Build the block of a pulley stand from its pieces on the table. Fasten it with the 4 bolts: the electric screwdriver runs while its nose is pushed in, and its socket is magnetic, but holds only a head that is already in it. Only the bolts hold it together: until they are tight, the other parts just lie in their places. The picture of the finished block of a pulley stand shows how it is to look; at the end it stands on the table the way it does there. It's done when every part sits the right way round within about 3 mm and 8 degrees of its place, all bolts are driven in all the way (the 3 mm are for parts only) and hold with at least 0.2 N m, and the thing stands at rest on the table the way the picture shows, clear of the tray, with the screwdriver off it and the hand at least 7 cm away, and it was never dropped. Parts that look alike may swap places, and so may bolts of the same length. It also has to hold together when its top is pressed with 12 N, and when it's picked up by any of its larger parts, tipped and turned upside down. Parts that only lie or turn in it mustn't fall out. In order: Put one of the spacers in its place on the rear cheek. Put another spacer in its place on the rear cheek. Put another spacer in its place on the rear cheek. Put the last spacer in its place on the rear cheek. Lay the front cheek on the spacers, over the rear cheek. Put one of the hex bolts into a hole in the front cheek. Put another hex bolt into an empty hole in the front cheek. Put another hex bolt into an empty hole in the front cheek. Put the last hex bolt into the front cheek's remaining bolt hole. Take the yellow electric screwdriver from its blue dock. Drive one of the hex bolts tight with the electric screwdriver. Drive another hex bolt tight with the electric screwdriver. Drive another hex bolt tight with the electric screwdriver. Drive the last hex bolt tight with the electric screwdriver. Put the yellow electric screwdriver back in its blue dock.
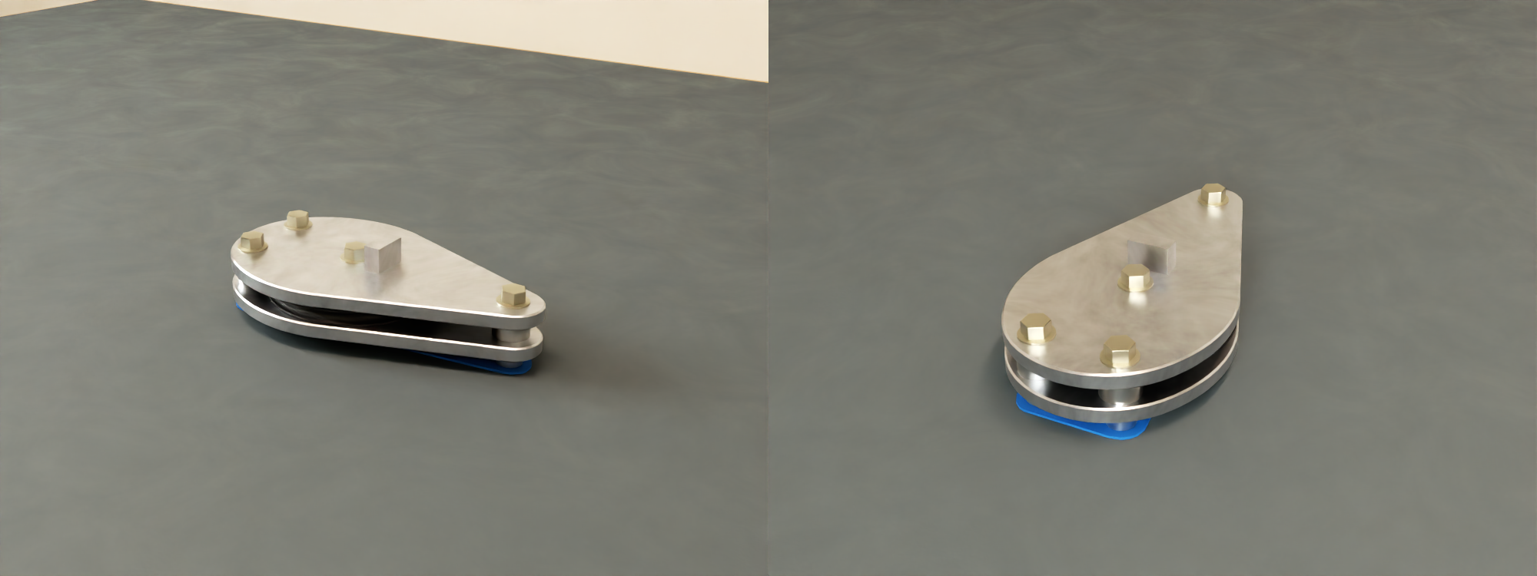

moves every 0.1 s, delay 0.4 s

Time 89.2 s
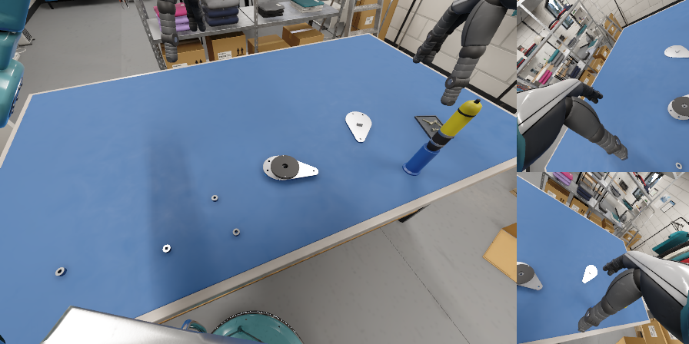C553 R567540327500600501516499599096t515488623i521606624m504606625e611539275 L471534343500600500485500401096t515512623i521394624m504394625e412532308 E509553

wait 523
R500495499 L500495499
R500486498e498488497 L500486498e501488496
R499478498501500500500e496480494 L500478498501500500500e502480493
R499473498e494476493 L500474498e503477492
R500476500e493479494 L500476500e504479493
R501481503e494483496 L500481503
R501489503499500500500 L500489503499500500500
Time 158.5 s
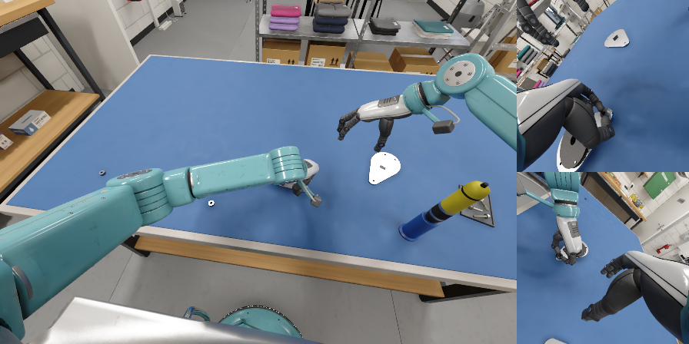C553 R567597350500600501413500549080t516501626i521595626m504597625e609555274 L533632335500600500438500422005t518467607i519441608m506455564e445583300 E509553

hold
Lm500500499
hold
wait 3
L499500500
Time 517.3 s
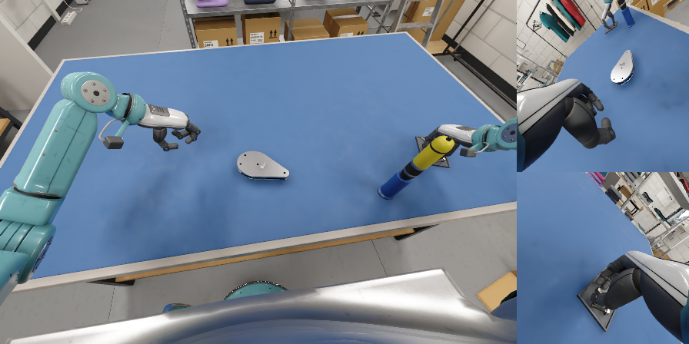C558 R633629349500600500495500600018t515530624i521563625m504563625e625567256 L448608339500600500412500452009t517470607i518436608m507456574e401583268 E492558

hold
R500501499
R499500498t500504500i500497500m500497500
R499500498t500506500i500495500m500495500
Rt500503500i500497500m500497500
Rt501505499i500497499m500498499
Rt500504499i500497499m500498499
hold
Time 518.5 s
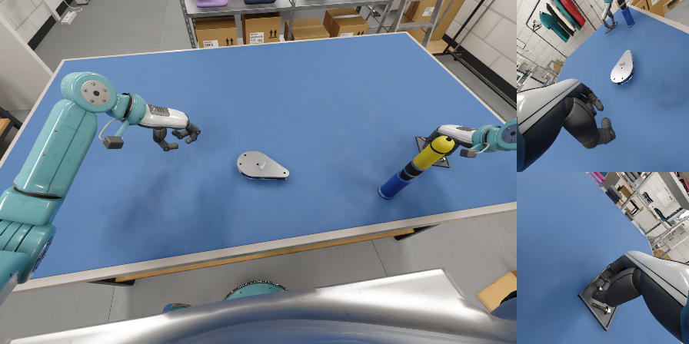C558 R633629348500600500495500600007t515536624i521558625m504559625e625567255 L448608339500600500412500452009t517470607i518436608m507456574e401583268 E492558

R500503500t501503499
hold
hold
Rt500503499
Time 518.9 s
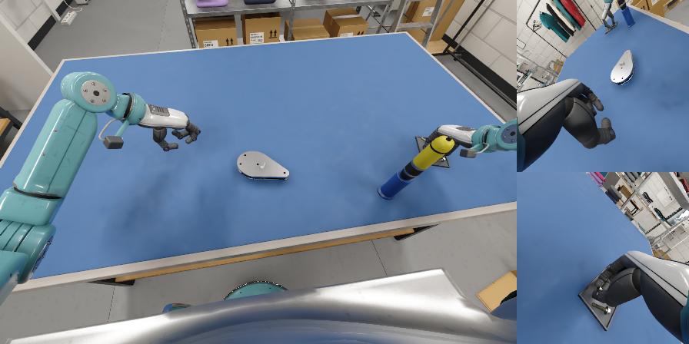C558 R633629348500600500495500600007t515536624i521558625m504558625e625567255 L448607339500600500412500452009t517470607i518436608m507456574e401583268 E492558

hold
hold
hold
hold
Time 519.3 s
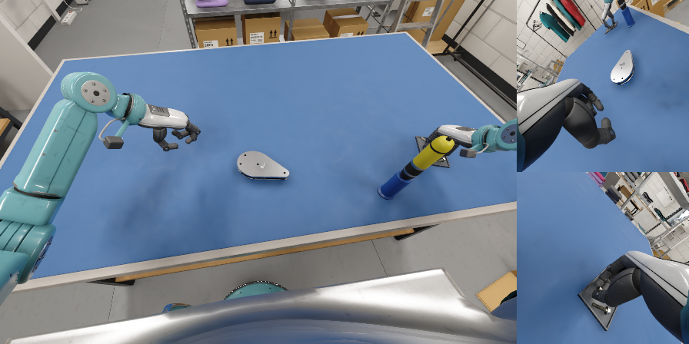C558 R633629349500600500495500600006t515536624i521557625m504558625e625567255 L448608339500600500412500452009t517470607i518436608m507456574e401583268 E492558

hold
hold
hold
hold
Ri500499500
hold
hold
hold
R500503499
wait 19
R500502500
R500501500
hold
R500500500
R500499500
hold
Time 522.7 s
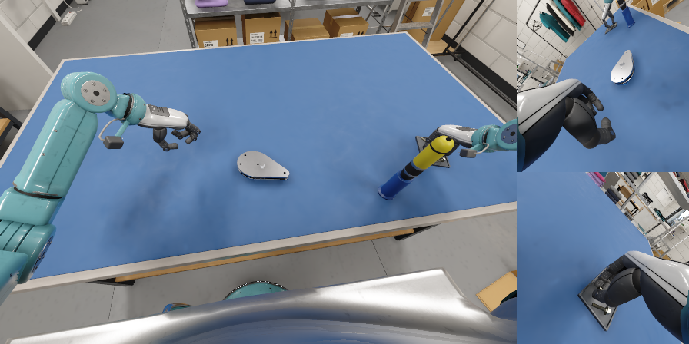C558 R633629349500600501495499600006t515537624i521557625m504558625e625567255 L448608339500600500412500452009t517470607i518436608m507456574e401583268 E492558

R500498500
R500497500
R500497500
R500496500
R500495500
R500495500
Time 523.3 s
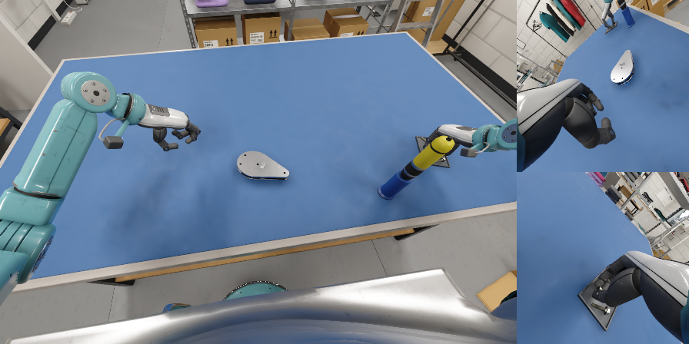C558 R633628348500600500495500600006t515537624i521557625m504558625e625566255 L448607339500600500412500452009t517470607i518436608m507456574e401583268 E492558

R500497500
hold
hold
hold
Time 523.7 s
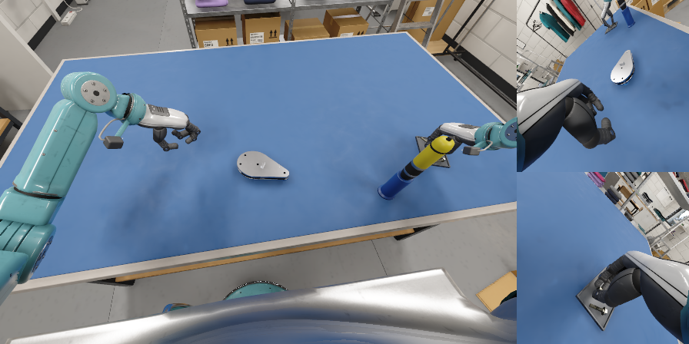C558 R633627348500600500495500600006t515537624i521557625m504558625e626565255 L448607339500600500412500452009t517470607i518436608m507456574e401583268 E492558

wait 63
R500497500
R500492500
R498486500
R494480500499501502500
R487477500498501505500
R475475501496502509500
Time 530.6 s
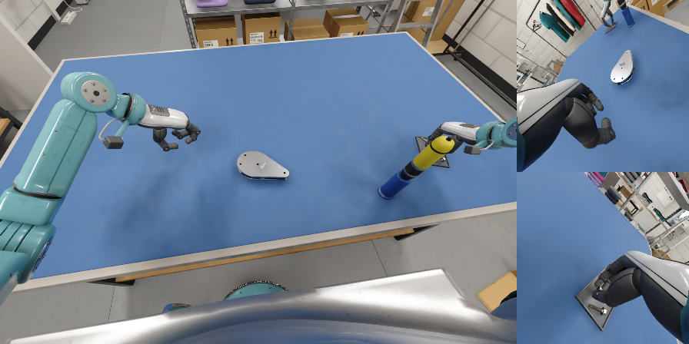C558 R633626348500600500495500600006t515537624i521557625m504558625e626565255 L448608339500600500412500452009t517470607i518436608m507456574e401583268 E492558

R464474501494503512500
R457472501494504514500
R454472501494505515500
R453472500495506514500
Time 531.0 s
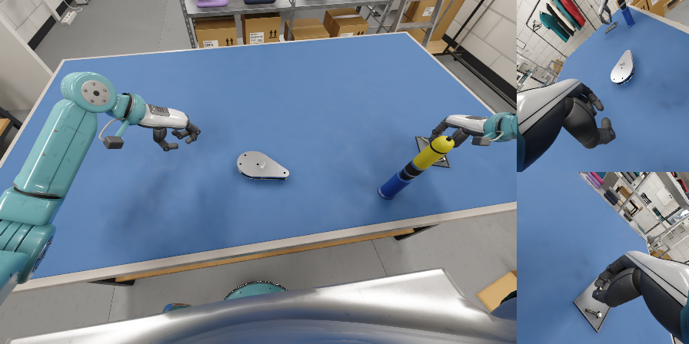C558 R630618349497600499496501600006t515537624i521557625m504558625e628561254 L448608339500600500412500452009t517470607i518436608m507456574e401583268 E492558

R453474498496506513500e501495505
R452477497497507511500
R451480497498509510500
R451481497498509510500
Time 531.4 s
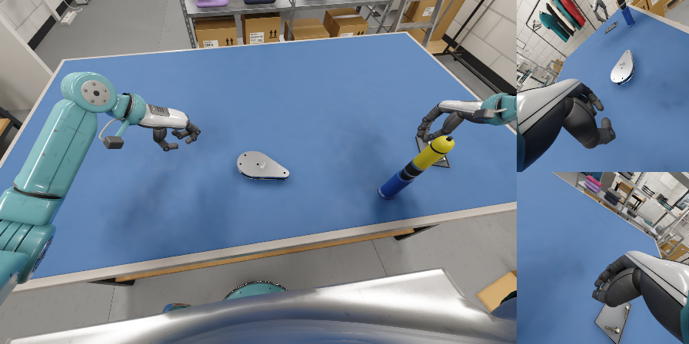C558 R613607349478597492501509600006t515537624i521557625m504558625e628558257 L448608339500600500412500452009t517470607i518436608m507456574e401583268 E492558

R450483495499509509500
R449485494501509508500
R448488493503510507500
R446492493504510507500
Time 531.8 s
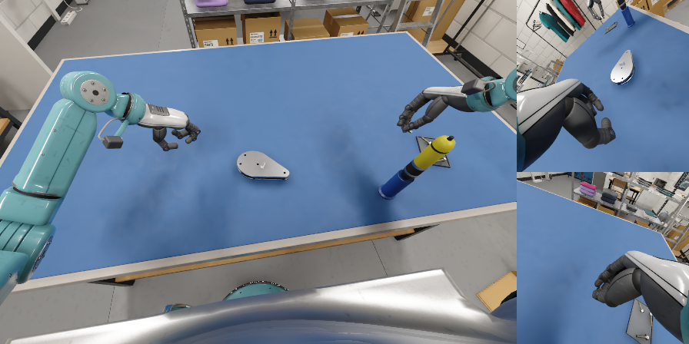C558 R598593346462592491510514599006t515537624i521557625m504558625e634553257 L454604337500600500412500452009t517470607i518436608m507456574e407579266 E492558

R445496493504509507500
R445500492505507507500
R445503491507505508500
R445507491508504509500
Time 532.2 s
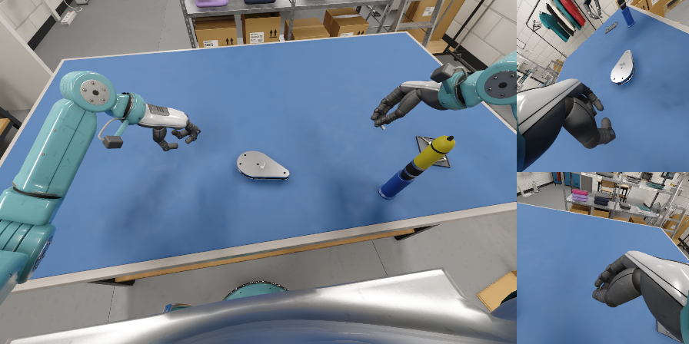C558 R576586344451587498521514597006t515537624i521557625m504558625e632557260 L454604337500600500413500452009t517470607i518436608m507456574e407579266 E492558

R446510492508502510500
R448514491508500511500
R450517491508497513500
R453520492507495515500
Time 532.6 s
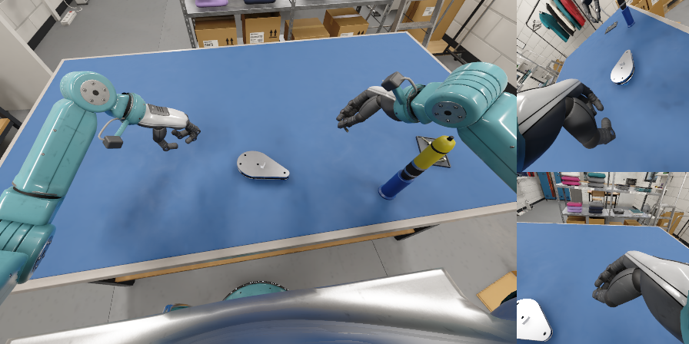C558 R556586342444583508530510595006t515537624i521557625m504558625e623570266 L454604337500600500413500452009t517470607i518436608m507456574e407579266 E492558

R457522493506493516500
R461523495506490517500e485515482
R464524496505489518500
R468524497504489518500
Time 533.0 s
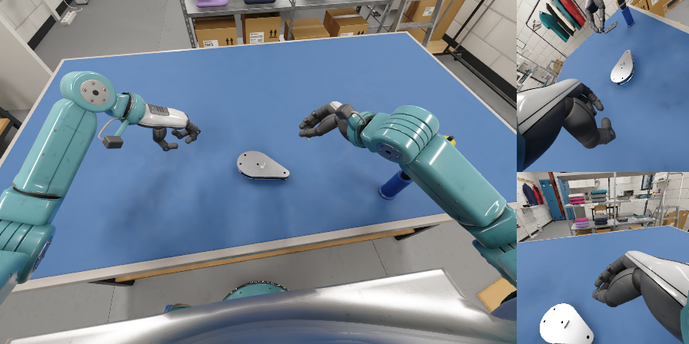C558 R530591338431570519529503596006t515537624i521557625m504558625e610586264 L454604337500600500413500452009t517470607i518436608m507456574e407579266 E492558

R473524498504491515500
R482520499503494510500
R491517499502496506500
R497515499
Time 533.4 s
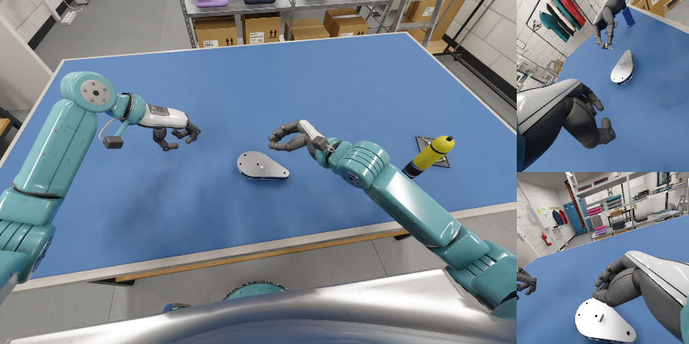C558 R507603337414550514516501599006t515537624i521557625m504558625e596597259 L448607339500600500412500452009t517470607i518436608m507456574e401583268 E492558

R500512500
R500507500
hold
hold
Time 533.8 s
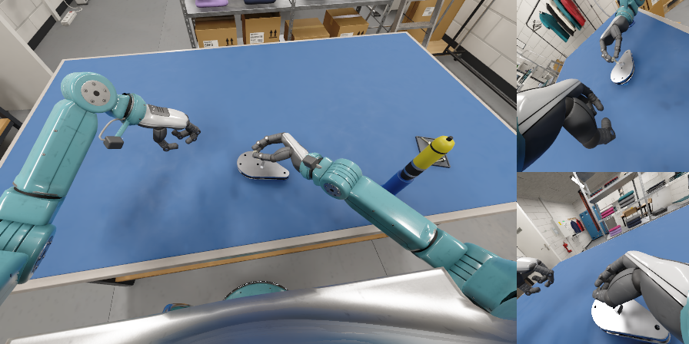C558 R498611336407535506506499600006t515537624i521557625m504558625e594599259 L448608339500600500412500452009t517470607i518436608m507456574e401583268 E492558

hold
hold
hold
hold
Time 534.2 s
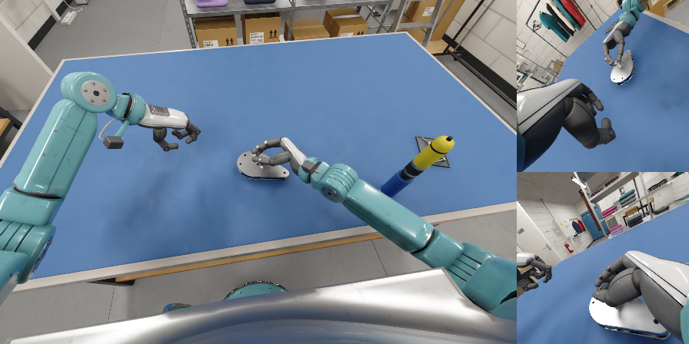C558 R497614336406535506506499600006t515537624i521557625m504558625e593599259 L448608339500600500412500452009t517470607i518436608m507456574e401583268 E492558

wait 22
R501502500499500499500
R501504500499500498500
R501504500499500498500
R501504500
R500503500
R500503500
R500502500500500502500
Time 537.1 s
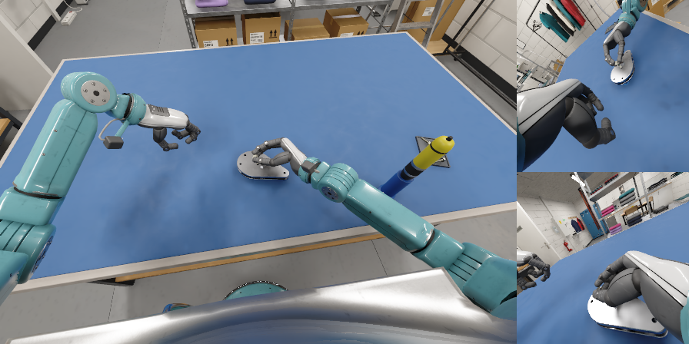C558 R498615336407536506506499600006t515537624i521557625m504558625e594599259 L448608339500600500412500452009t517470607i518436608m507456574e401583268 E492558

R501501500500500505500
R502502500500500507500
R503504500500500509500
R503504500501500511500
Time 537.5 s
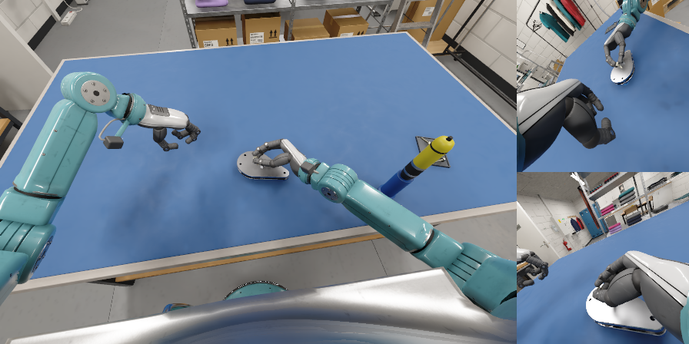C558 R498617336407536505506500600006t515537624i521557625m504558625e593599259 L448608339500600500412500452009t517470607i518436608m507456574e401583268 E492558

R503504500501500510500
hold
R501501500500500502500
hold
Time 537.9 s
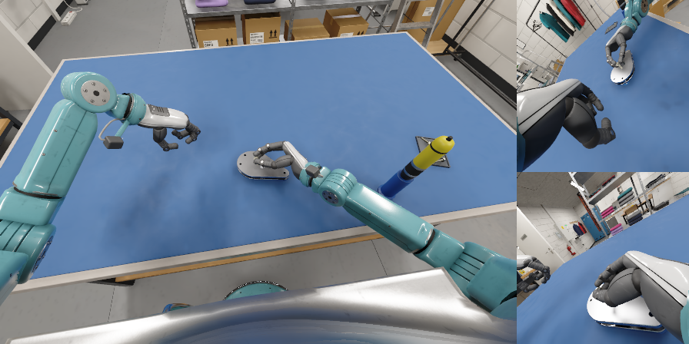C558 R499617336404526505506500600006t515537624i521557625m504558625e595598259 L448608339500600500412500452009t517470607i518436608m507456574e401583268 E492558

R500500500
hold
hold
hold
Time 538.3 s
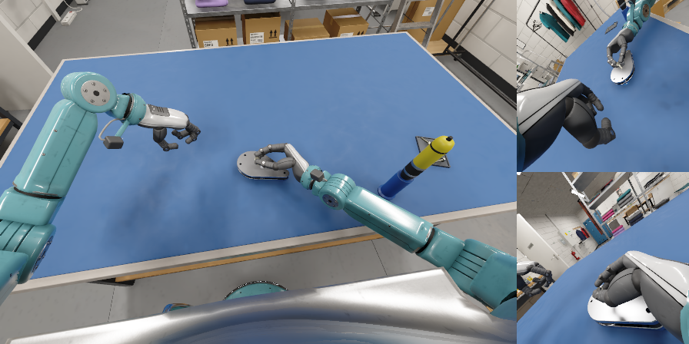C558 R499618336402519506506500600006t515537624i521557625m504558625e596597260 L448608339500600500412500452009t517470607i518436608m507456574e401583268 E492558

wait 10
R500500500500500501500
R501502500500500503500
R502504500500500505500
R502505500
R501505500
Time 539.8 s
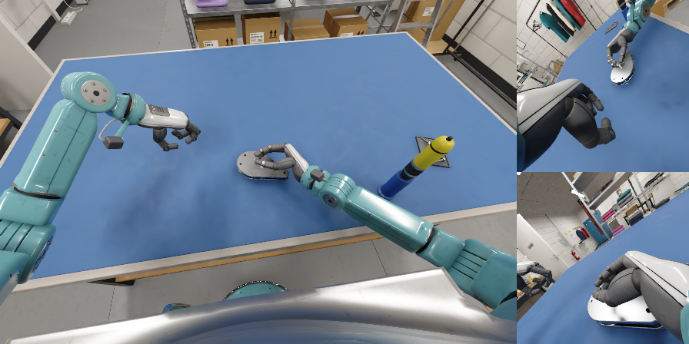C558 R499618336402519506506500600006t515537624i521557625m504558625e596597260 L448608339500600500412500452009t517470607i518436608m507456574e401583268 E492558

R500505500
R500504500
hold
hold
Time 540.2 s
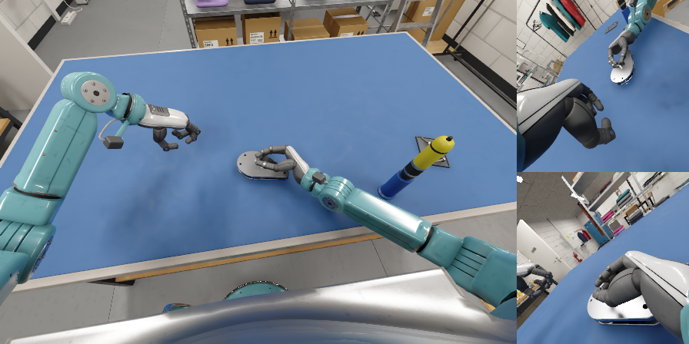C558 R500619336401514506506500600005t515537624i521557625m504558625e596597261 L448608339500600500412500452009t517470607i518436608m507456574e401583268 E492558

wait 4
Rt500499500i500502500m500501500
Rt500495501i500505500m500504500
Rt500493501i500506500m500505500
hold
hold
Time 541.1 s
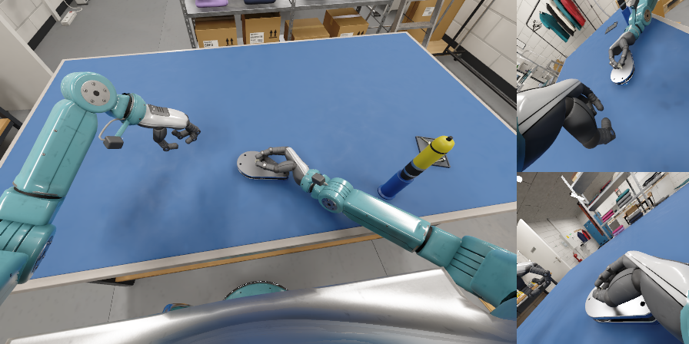C558 R500620336401514506506500600005t515537624i521557625m504558625e596597261 L448608339500600500412500452009t517470607i518436608m507456574e401583268 E492558

Rt500496500i500503500m500503500
Rt500493500i500506500m500506500
Rt500494500
hold
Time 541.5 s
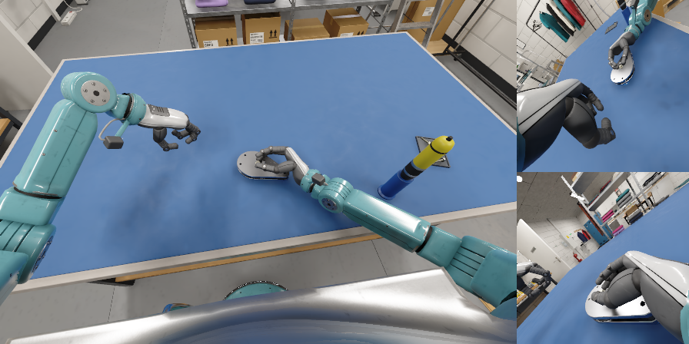C558 R500620336401514506506500600015t515532624i521562625m504562625e596597261 L448608339500600500412500452009t517470607i518436608m507456574e401583268 E492558

hold
hold
R501498500
R504493500
